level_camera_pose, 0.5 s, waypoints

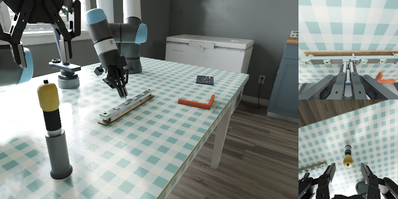R -176 66 344, 0 100 1, -75 0 -67, 63. L -94 269 712, 35 91 -20, 52 -2 85, 6. Camera 342, 1 39 92, 100 -3 0
R456516336500600501425500433063 L477567428535591480552498585006

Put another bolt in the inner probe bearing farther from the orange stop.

L477569428535591480552499585000
